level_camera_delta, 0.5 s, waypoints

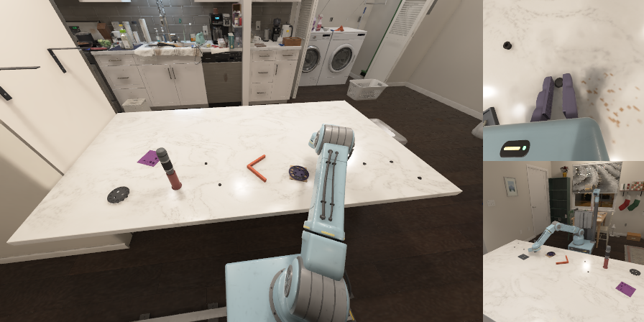R 530 618 580, 71 56 -43, -51 0 -86, 15. Base. Camera 1396, 0 70 71, 100 0 0

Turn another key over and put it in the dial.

R477471503515513523490
